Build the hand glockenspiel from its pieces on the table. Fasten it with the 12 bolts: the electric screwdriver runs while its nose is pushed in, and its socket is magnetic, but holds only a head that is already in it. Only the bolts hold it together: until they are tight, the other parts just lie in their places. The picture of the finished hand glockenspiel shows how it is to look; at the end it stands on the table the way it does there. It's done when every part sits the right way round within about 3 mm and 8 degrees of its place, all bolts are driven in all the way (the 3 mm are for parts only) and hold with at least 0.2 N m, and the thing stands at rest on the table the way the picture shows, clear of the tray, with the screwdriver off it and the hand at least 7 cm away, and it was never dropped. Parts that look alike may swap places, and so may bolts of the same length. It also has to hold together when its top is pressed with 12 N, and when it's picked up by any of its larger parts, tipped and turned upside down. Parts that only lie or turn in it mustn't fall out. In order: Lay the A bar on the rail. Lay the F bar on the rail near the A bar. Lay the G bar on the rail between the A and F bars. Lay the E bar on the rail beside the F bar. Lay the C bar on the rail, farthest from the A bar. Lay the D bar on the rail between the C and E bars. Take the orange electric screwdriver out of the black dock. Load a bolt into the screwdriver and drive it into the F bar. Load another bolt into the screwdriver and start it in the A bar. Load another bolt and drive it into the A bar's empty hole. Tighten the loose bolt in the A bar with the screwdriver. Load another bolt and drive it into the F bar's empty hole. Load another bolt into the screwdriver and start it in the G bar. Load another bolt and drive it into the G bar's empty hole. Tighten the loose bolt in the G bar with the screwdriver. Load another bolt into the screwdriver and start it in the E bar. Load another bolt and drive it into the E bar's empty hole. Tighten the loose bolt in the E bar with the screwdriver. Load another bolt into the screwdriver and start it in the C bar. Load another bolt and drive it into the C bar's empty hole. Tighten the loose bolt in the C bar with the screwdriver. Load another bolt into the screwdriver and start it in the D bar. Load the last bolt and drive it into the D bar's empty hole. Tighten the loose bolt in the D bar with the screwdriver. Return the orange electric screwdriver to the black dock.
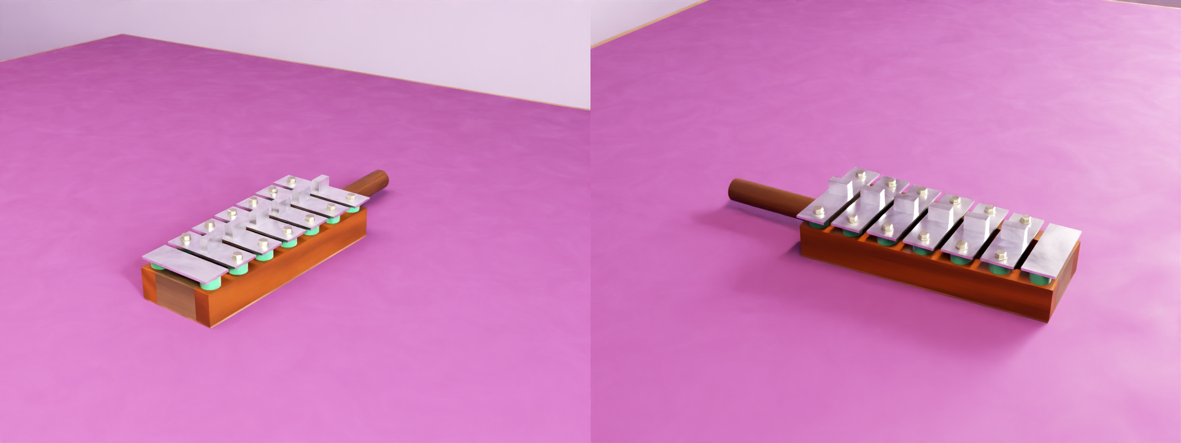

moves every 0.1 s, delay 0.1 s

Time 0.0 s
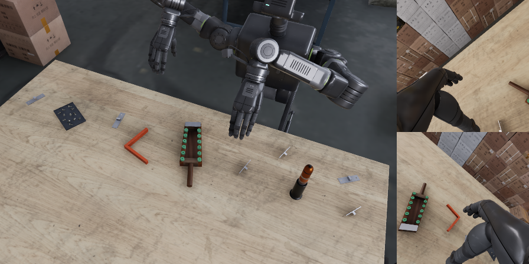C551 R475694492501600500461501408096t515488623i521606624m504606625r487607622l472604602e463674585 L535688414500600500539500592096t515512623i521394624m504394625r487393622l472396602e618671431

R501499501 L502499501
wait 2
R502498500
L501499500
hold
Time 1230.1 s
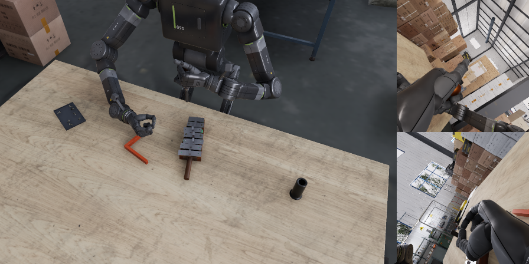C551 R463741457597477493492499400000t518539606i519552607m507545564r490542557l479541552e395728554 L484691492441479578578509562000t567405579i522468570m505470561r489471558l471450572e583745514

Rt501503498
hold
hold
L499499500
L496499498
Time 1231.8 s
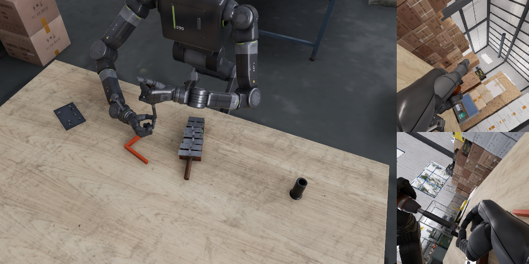C551 R463741457597477493492498400000t518539606i519552608m507545564r490542557l479541552e395729554 L449693467422483561560509580000t567405579i522468570m505470561r489471558l471450572e557744497

L500505501
R500498501 L501501501
R500498501
hold
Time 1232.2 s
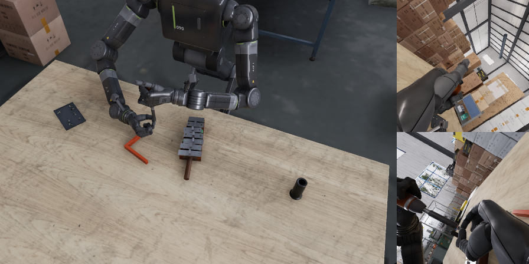C551 R463741457597477493492498400000t518539606i519552608m507545564r490542557l479541552e395729554 L449695467422483560560509580000t567405579i522468570m505470561r489471558l471450572e557744498

hold
hold
hold
Ri501497498
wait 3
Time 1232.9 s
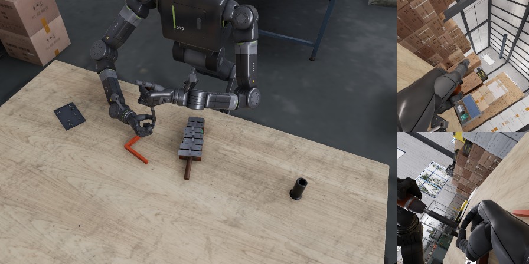C551 R463741457597477493492498400000t519539606i520552608m507545564r490542557l479541552e395729554 L449695467422483560560509580000t567405579i522468570m505470561r489471558l471450572e557744498

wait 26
Rt500503498
hold
R501498500500502498500
R501497499500505497500
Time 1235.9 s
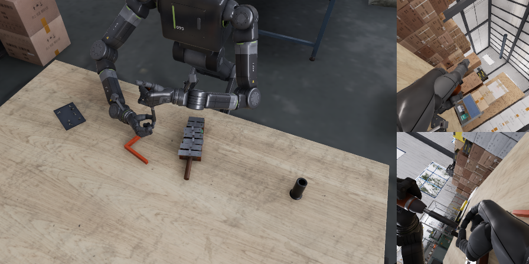C551 R463741457597476493492498400000t519539606i520552608m507545564r490542557l479541552e395729554 L449695467422483560560509580000t567405579i522468570m505470561r489471558l471450572e557744498

R501497500
R500497501500502499500
R500497500
hold
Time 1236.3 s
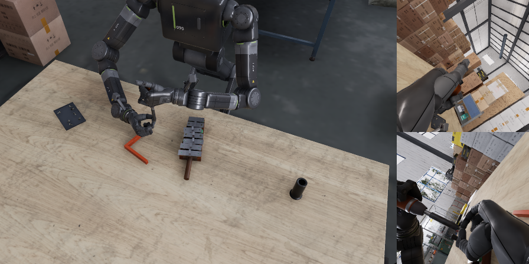C551 R463740457596474488488498401000t518539606i520552608m507545564r490542557l479541552e396731556 L449695467422483560560509580000t567405579i522468570m505470561r489471558l471450572e557744498

R502498501500504500500
R502498501500507500500
R501498502500509500500t500503499
R501498502500509500500
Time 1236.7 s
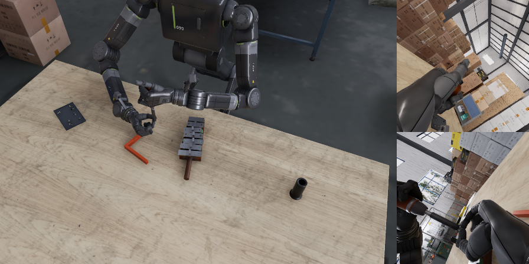C551 R463740457595474483482498402000t518539606i520552607m507545564r490542557l479541552e397734559 L449695467422483560560509580000t567405579i522468570m505470561r489471558l471450572e557744498

R500499502500502500500
R500499500499492500500
R500500499499486500500
R500500499500484500500
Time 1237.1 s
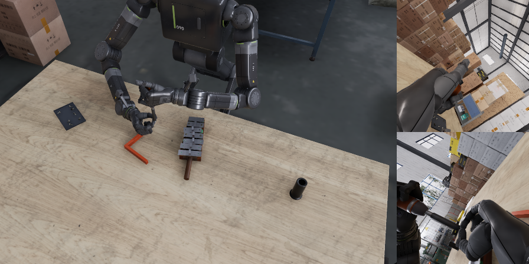C551 R463740457595474484483498401000t518539606i520552608m507545564r490542557l479541552e396731556 L449695467422483560560509580000t567405579i522468570m505470561r489471558l471450572e557744498

R500499499500486501500
R500498499500490501500
R501498501500499501500
R501498502500508500500
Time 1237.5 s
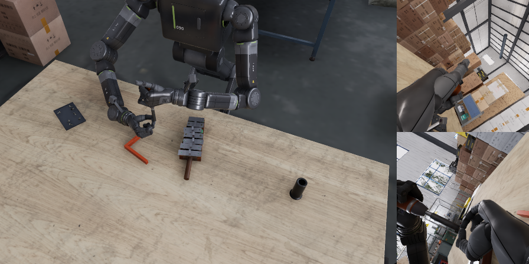C551 R463740457597474500500498400000t518538606i520552608m507545564r490542557l479541552e396727550 L449695467422483560560509580000t567405579i522468570m505470561r489471558l471450572e557744498

R500498502500513500500
R500498502500513500500
R500498502500506500500
R500499501500499500500
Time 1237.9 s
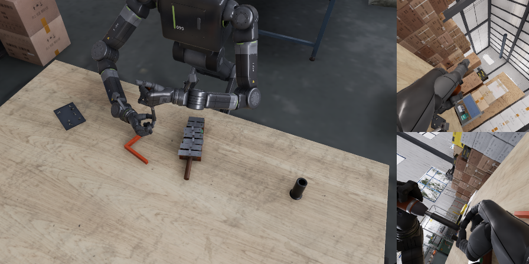C551 R463739457596474485484498401000t518539606i520552608m507545564r490542557l479541552e396731557 L449695467422483560560509580000t567405579i522468570m505470561r489471558l471450572e557744498

R500499500500496500500
R501501500
R501502501
R502503501500498500500
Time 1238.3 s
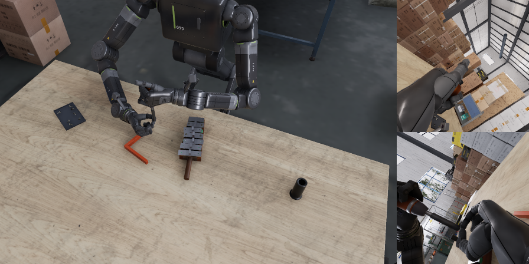C551 R463740457596474489488498401000t518539606i520552608m507545564r490542557l479541552e396730555 L449695467422483560560509580000t567405579i522468570m505470561r489471558l471450572e557744498

R501504500
R501504500499497500500
R501504500
R500503501500498500500t500504498i500497499
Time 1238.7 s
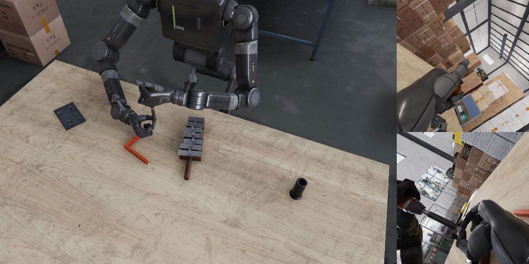C551 R463742457596474492491498400000t518540606i520551607m507545564r490542557l479541552e397730553 L449695467422483560560509580000t567405579i522468570m505470561r489471558l471450572e557744498

hold
R500500501500499500500
hold
hold
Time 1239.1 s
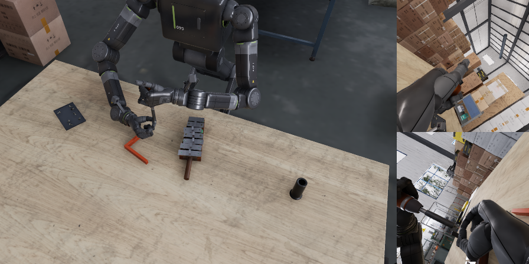C551 R463743457596474493492498400000t518540606i519550607m507545564r490542557l479541552e397730553 L449695467422483560560509580000t567405579i522468570m505470561r489471558l471450572e557744498

hold
hold
R501498501
hold
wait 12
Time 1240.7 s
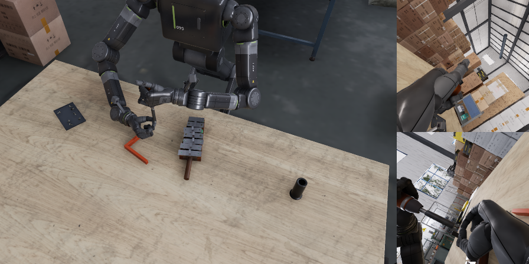C551 R463743457596474493493498400000t518540606i519550607m507545564r490542557l479541552e397730553 L449695467422483560560509580000t567405579i522468570m505470561r489471558l471450572e557744498

hold
hold
hold
hold
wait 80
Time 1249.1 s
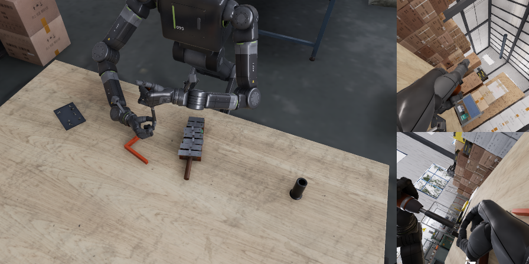C551 R463743457596474493493498400000t518540606i519550607m507545564r490542557l479541552e397730553 L449695467422483560560509580000t567405579i522468570m505470561r489471558l471450572e557744498

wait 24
R500500501 L501499501
R497501502 L503498502
R495503503 L508498503
R493505504501501502500 L519499505
R494506506502503504500 L530502507500500500500
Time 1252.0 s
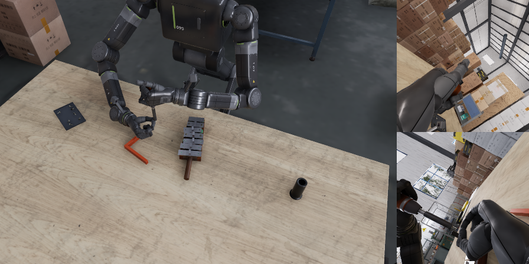C551 R461744457596474493492498400000t518540606i519550607m507545564r490542557l479541552e396730554 L451695468422483560560509580000t567405579i522468570m505470561r489471558l471450572e560745499

R500505509504505508500 L540507510
R507504512506507511500 L547512512500501501500
R514502514508508514500 L550517512
R518502515508509516500 L551520511500501501500
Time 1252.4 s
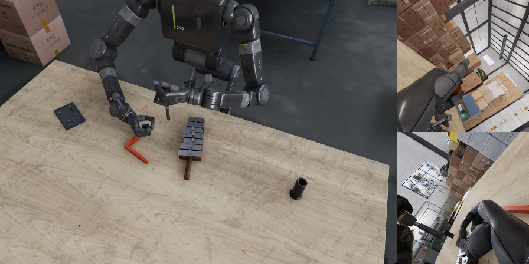C551 R462747460598487484485503401000t518540606i519550607m507545564r490542557l479541552e391729561 L467698471422482560559509580000t567405579i522468570m505470561r489471558l471450572e574747509

R520502515509510516500 L550523511
R521503515509510516500 L547526512500501501500
R520502514509510516500 L539526512
R520502514509510517500e506508506 L530525510500501501500
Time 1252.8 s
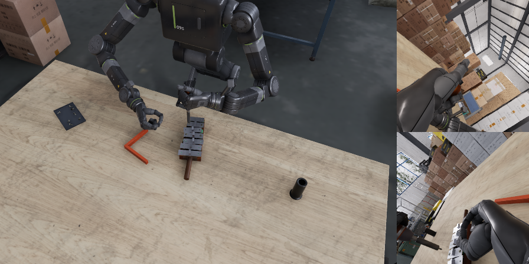C551 R470749466595511471470510405000t518540606i519550607m507545564r490542557l479541552e391731568 L487708476422481560559509580000t567405579i522468570m505470561r489471558l471450572e585748526

R520502514509510517500 L519522507
R520502512508510516500 L510518504
R521503510509510516500 L504513502
R522503508509510516500 L501509501
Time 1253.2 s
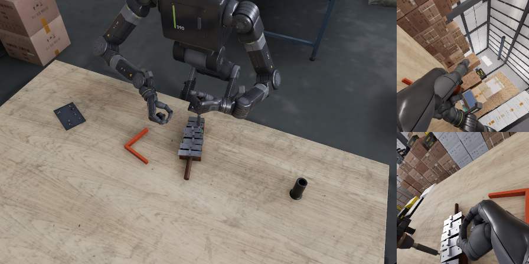C551 R478751470585536461454513412000t518540606i519550607m507545564r490542557l479541552e396735567 L494717478423480560560509580000t567405579i522468570m505470561r489471558l471450572e586749533

R522503507509510516500e526511476
R523504507509509516500
R523504507509510516500
R523505507509510516500
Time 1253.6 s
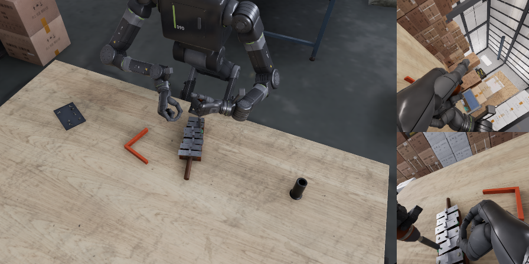C551 R487753473568558456440511421000t518540606i519550607m507545564r490542557l479541552e408740557 L495719478423480560560509580000t567405579i522468570m505470561r489471558l471450572e585749533

R523504507509510516500e544507469
R523504506509510516500
R523506505509509516500
R520508504508508514500
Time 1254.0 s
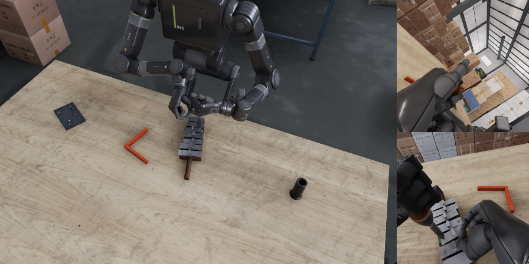C551 R497757476545578457426505432000t518540606i519550607m507545564r490542557l479541552e426743546 L495719478423480560560509579000t567405579i522468570m505470561r489471558l471450572e585749533

R517510503506507512500e535497482
R512511501504505508500e522494484
R506510499503503504500e509493487
R501507498
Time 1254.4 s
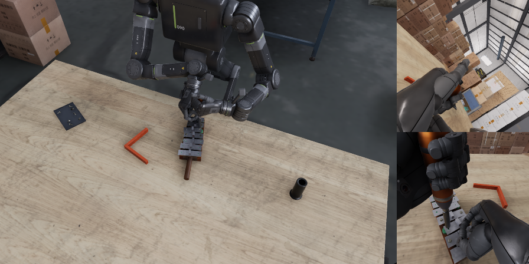C551 R502761477532586459421500438000t518540606i519550607m507545564r490542557l479541552e436741539 L495719478423480560560509579000t567405579i522468570m505470561r489471558l471450572e585749533

R499503499
hold
L499499500
hold
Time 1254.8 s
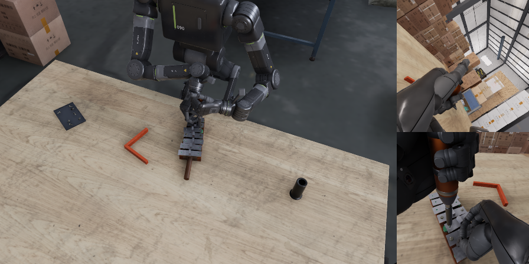C551 R502762476531586460421500439000t518540606i519550607m507545564r490542557l479541552e436741539 L495719478423480560560509580000t567405579i522468570m505470561r489471558l471450572e585749533

hold
hold
hold
hold
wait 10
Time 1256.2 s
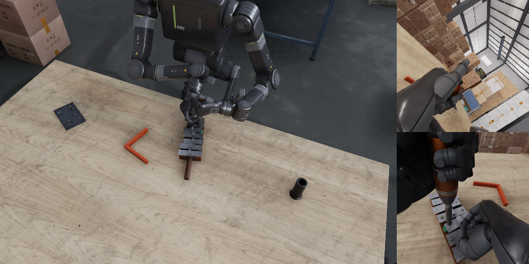C551 R502762476531586460421500439000t518540606i519550607m507545564r490542557l479541552e436741539 L495719478423480560560509580000t567405579i522468570m505470561r489471558l471450572e585749533

hold
hold
hold
hold
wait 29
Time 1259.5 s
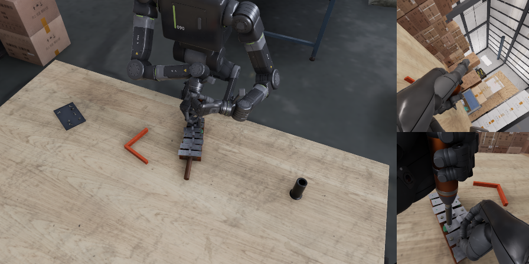C551 R502762476531586460421500439000t518540606i519550607m507545564r490542557l479541552e436741539 L495719478423480560560509580000t567405579i522468570m505470561r489471558l471450572e585749533

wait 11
L499500501
L499501501
L499502501
hold
L499500501
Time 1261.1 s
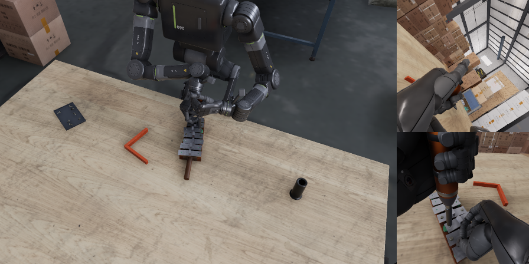C551 R502762476531586460421500439000t518540606i519550607m507545564r490542557l479541552e436741539 L495720478423480560560509580000t567405579i522468570m505470561r489471558l471450572e585749534

L498500500
hold
L499500499
L500500500
